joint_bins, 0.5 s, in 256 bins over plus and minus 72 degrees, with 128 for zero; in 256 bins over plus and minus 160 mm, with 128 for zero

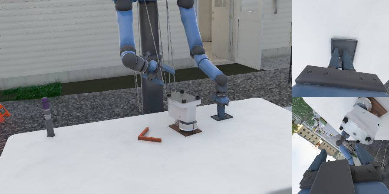R joints 10 37 62 61 -104 39, 636 -123 1091, -3 86 -50, -59 -42 -69, 94. L joints 4 21 53 0 -74 87, 535 249 783, -1 0 -100, -100 -2 1, 15. Torso joints 793. Base. Camera 2085 -599 1480, -92 23 -31, 26 96 -6

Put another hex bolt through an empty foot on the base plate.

128 128 128 128 128 128 255 129 129 125 128 130 127 40 128 128 128 128
